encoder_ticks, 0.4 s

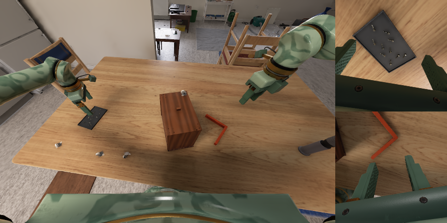R joints 133 62 -125 114 -106 92 -3, 448 -314 246, 4 3 -100, 36 -93 -2, 45. L joints 85 58 -89 79 -123 94 -74, 531 414 109, 0 0 -100, -93 -38 0, 108. Torso joints 301. Base. Head 0 54. Camera 154 0 567, 59 0 -81, 0 -100 0
3556,2754,622,3345,842,3098,2019,45,3017,2711,1037,2952,648,3115,1204,108,301,0,0,2048,2048,2662

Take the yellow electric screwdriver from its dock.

3644,2946,599,3346,732,3254,1753,50,3022,2713,1038,2957,647,3119,1204,108,299,0,0,2048,2048,2660
